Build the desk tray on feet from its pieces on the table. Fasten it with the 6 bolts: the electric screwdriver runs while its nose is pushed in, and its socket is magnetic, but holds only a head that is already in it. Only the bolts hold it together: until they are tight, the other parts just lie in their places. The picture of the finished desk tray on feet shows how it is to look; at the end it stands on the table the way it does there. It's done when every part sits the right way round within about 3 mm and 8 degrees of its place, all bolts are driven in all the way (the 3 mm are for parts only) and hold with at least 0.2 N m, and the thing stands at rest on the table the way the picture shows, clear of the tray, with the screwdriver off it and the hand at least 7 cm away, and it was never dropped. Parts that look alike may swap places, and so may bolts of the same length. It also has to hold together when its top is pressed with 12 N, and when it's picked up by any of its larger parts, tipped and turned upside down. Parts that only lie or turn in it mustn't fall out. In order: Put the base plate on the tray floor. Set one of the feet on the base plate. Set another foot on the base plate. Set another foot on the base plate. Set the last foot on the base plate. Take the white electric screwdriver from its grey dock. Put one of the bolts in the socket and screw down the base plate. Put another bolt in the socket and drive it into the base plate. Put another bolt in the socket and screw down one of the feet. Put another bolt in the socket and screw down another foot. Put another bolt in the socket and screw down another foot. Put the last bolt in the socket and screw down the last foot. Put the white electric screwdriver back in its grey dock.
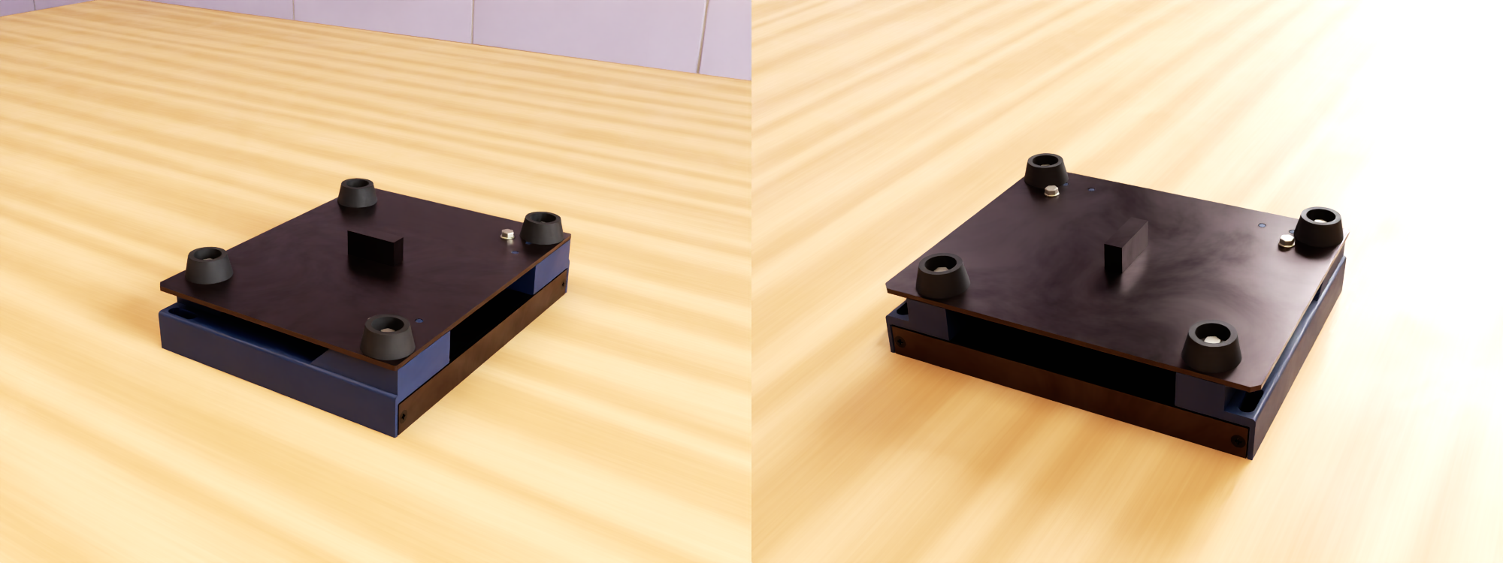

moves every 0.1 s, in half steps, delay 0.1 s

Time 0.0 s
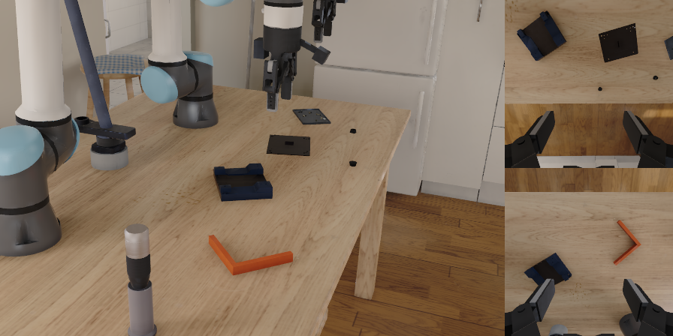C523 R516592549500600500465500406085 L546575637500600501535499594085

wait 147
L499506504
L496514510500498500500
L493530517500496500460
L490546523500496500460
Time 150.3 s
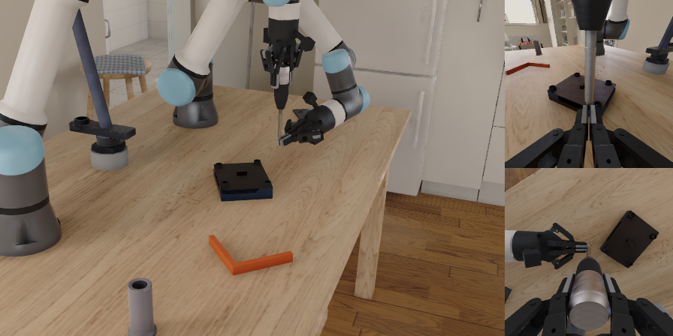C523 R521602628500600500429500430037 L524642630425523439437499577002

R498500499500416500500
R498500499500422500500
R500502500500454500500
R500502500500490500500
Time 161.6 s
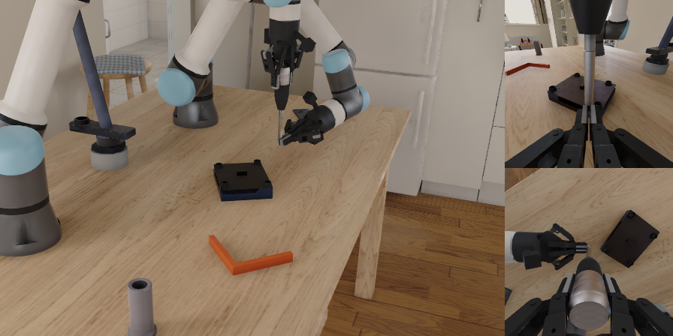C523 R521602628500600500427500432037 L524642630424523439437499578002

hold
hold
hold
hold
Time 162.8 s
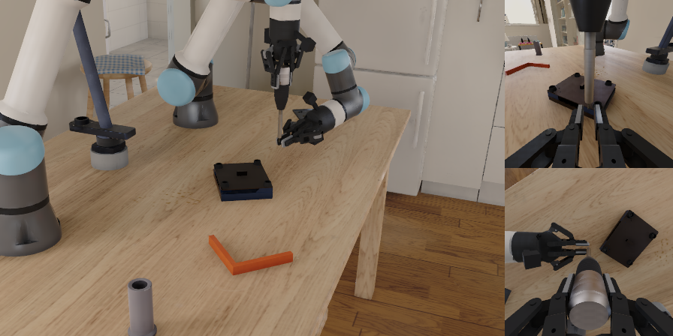C523 R521602628499600500427499432037 L524642630424523439437499578014

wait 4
R497496500500498500500 L505498504
R494492498 L511498509
R490490494500492500500 L517498520503500497496
R485490490500482500500 L524500540505500494500
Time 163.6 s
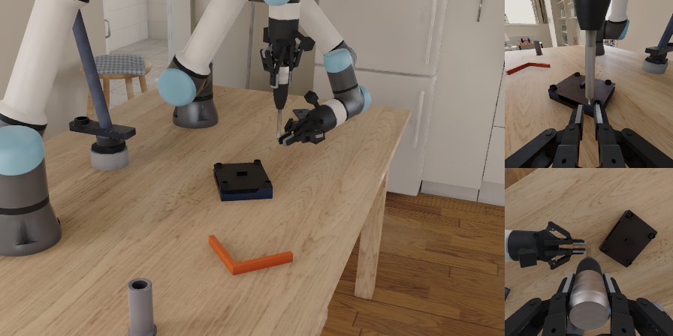C523 R520601628499600500428499430037 L525642631424523439437499578014

R481494489500470500500 L530502560511500488500
R478500486500458500500 L531508577516500482500
R475504486500448500500 L530512590520500477500
R475510489502440501500 L528516599524498476500
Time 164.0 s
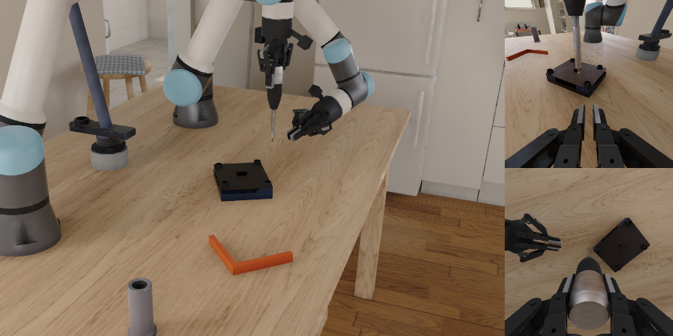C523 R516601625500600500449500414037 L532643646428536441436499577010

R475512489500438500500 L527516600527496476500
R476512487500438500500 L525514602528494474500
R476512487500438500500 L525512602532492472500
R476514487500438500500 L528512599534488474500
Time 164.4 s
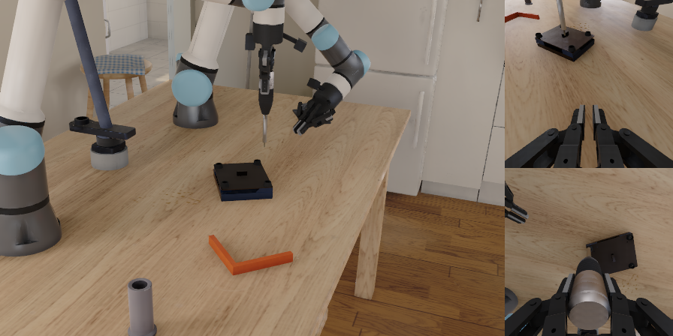C523 R510604622499600500495500400037 L538647668439559447432497574010

R479516490500442500500 L529514597536486473500
R481518491499452502500 L531516599536484473500
R485520492499466502500 L532516600536482473500
R491520495500480500500 L529516600538480475500
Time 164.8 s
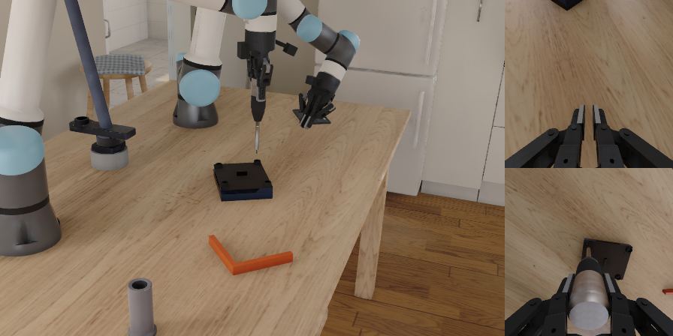C523 R506608620499600499535500406037 L545650690459581459423493563010

R497516497500488500500 L528516602539476473500
R500508500 L529512600539474473500
R500504500 L529510600538472475500
L530510603541468475500
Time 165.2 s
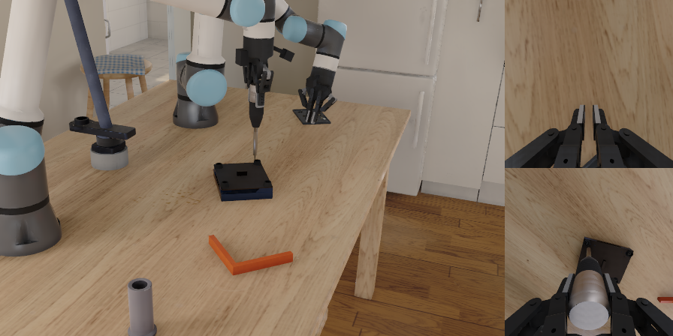C523 R505612620499600499542500409037 L551653712481596478411493546010

L528510596538468475500
L526508586533472478500
L519508567526478483500
L513506546519484487500
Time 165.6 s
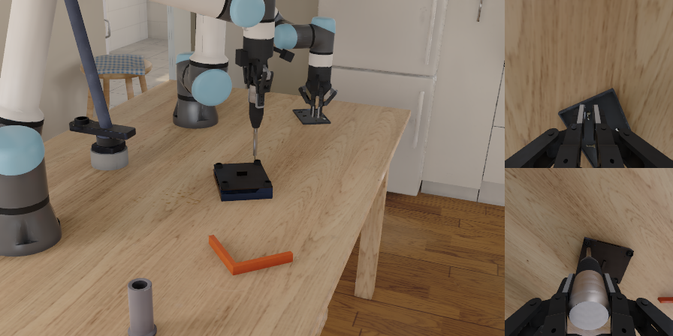C523 R505612620499600499542500409037 L557655732500600500403500524010

L509502526512490492500
hold
L500502503
hold
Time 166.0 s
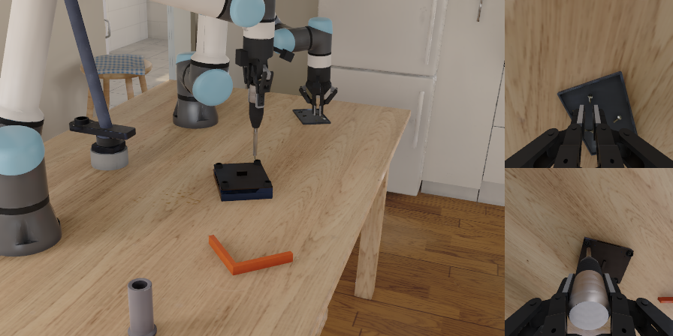C523 R505612620499600499542500409037 L558655737504600506402503518010

hold
hold
hold
hold
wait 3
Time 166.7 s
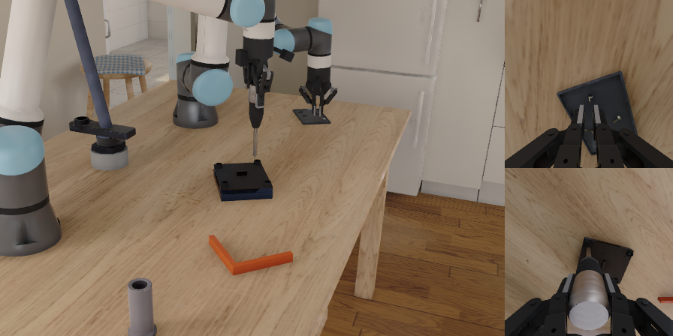C523 R505612620499600499542500409037 L558656737504600507402503518010

hold
hold
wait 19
R498502499 L498504499500502500500
R494510498 L498514499500504500500
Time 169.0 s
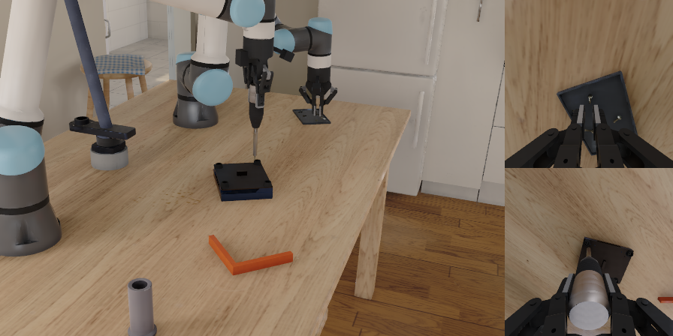C523 R505612620499600499542500409037 L558656737504600507402503518010

R493514496 L500520500501506498500
R495512496 L500518500
R498506499 L500512500500502500500
R500502500
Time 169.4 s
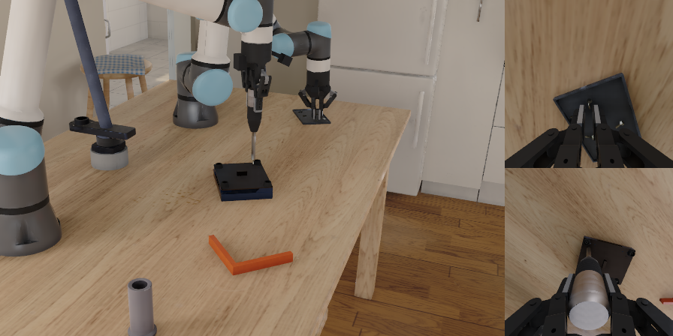C523 R504615619499600499542500409037 L558659737505600507402503521010

L500500500500500500490
hold
hold
hold
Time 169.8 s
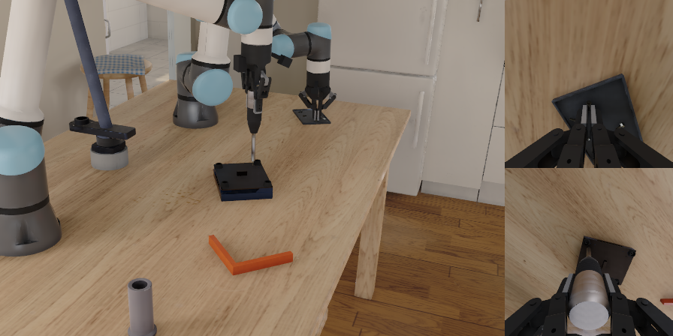C523 R504615619499600499542500409037 L558660737505600507402503521002

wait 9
R500500500
R500502500
R500502500
R500502500
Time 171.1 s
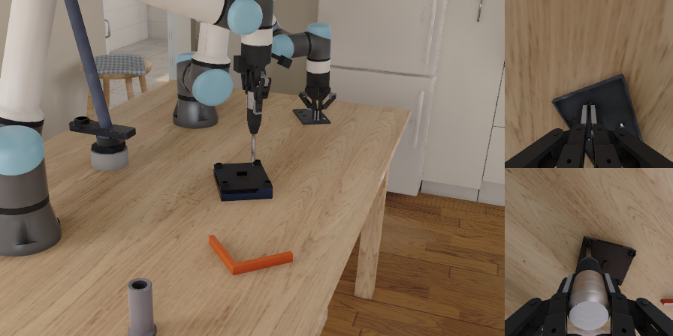C523 R504616619499600499542500409037 L558660737505600507402503521002

R500502500
R500502500
R500502500
hold
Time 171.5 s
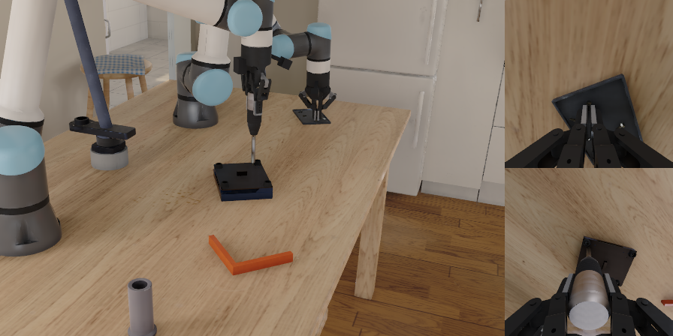C523 R504617619499600499542500409037 L558660737505600507402503521002

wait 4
R500500500
R500504500
R500510500
R500512500
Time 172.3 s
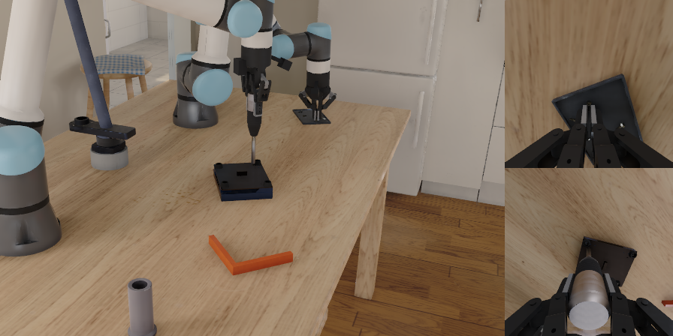C523 R504617619499600499542500409037 L558660737505600507402503521002

R500514500
R498512499
hold
hold
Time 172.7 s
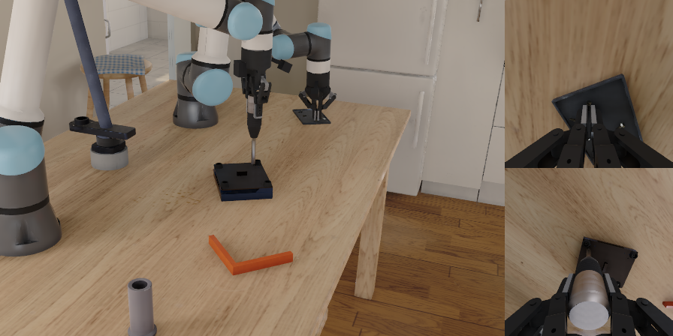C523 R504618619499600499542500409037 L558660737505600507402503521002

R500510500500500500500
hold
hold
hold
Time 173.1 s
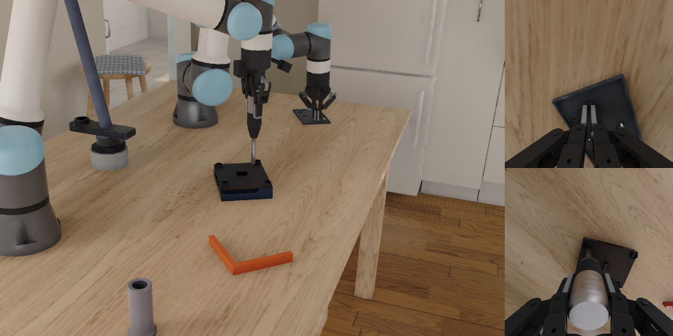C523 R504618619499600499542500409037 L558660737505600507402503521002

R500512500
R500514500
hold
hold
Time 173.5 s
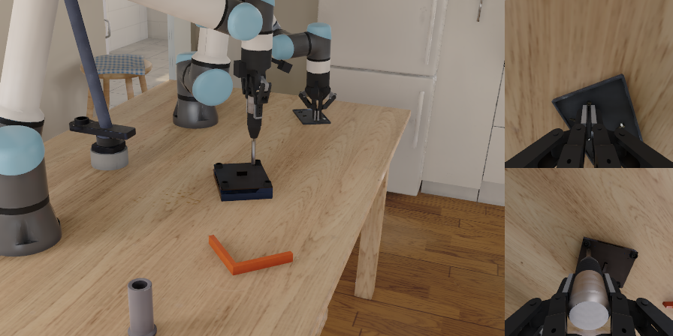C523 R504619619499600499542500409037 L558660737505600507402503521002

hold
hold
R497514500
hold
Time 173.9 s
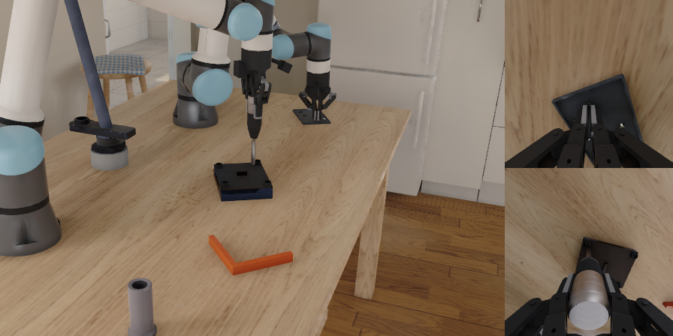C523 R504619619499600499542500409037 L558660737505600507402503521002

hold
R500514500
hold
hold
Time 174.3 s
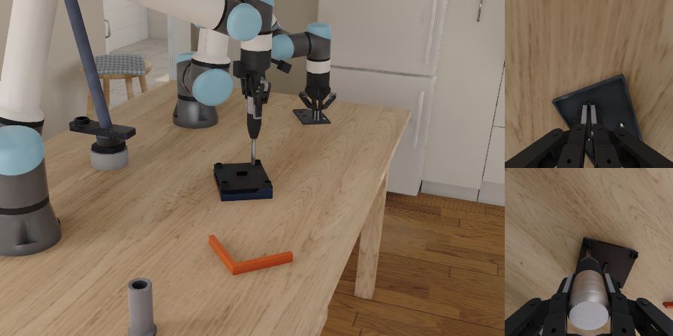C523 R504619619499600499542499409037 L558660737505600507402503521002

hold
R500514500
hold
hold
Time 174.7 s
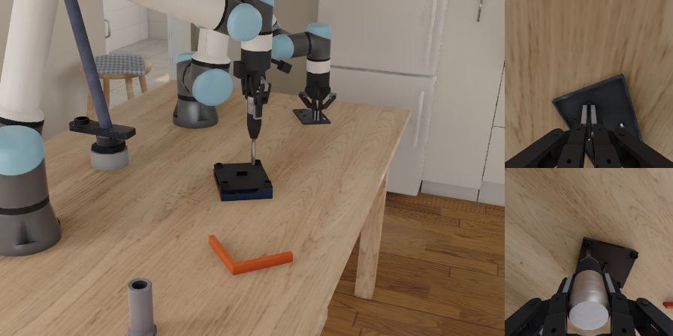C523 R504619619499600499542499409037 L558660737505600507402503521002

hold
hold
hold
R498514499
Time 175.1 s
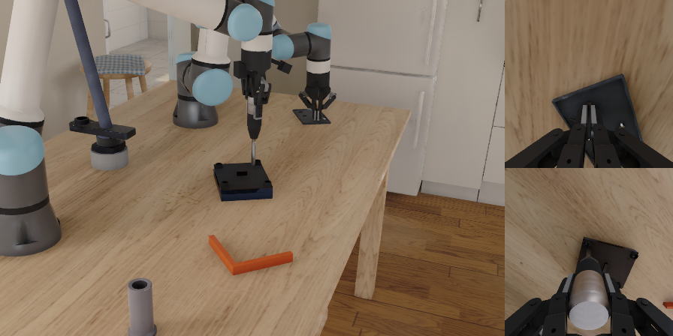C523 R504619619499600499542500409037 L558660737505600507402503521002

L500498500
L498490499
L498482493500504503500
L493474478496512507500
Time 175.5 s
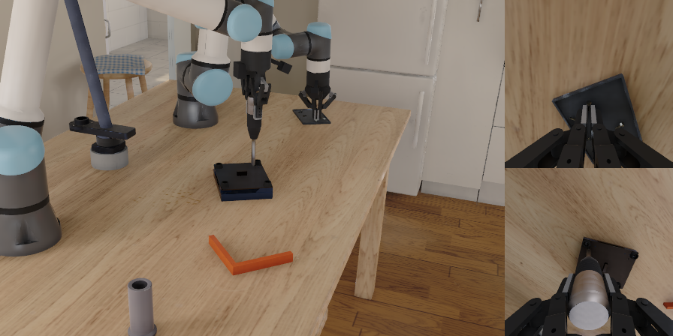C523 R504619619499600499542500409037 L558659737505600507402503521002

R500514500 L486468461491522513500
L479468439487534521500
L473472421483544528500
L470476410481550531500
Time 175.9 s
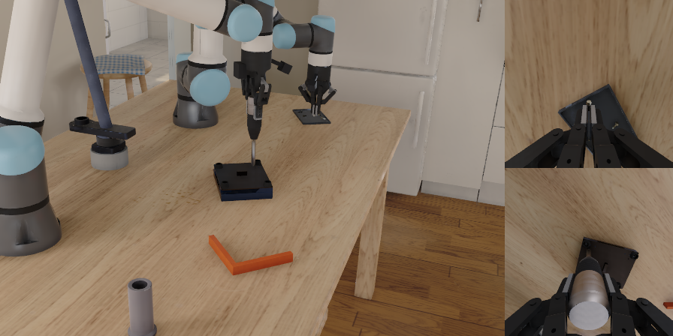C523 R504619619499600499542500409037 L555653728496600502407496537002

L468480403478554534500
R500514500 L467482402477554536500
L467480402477550536500
L465482400475550534500
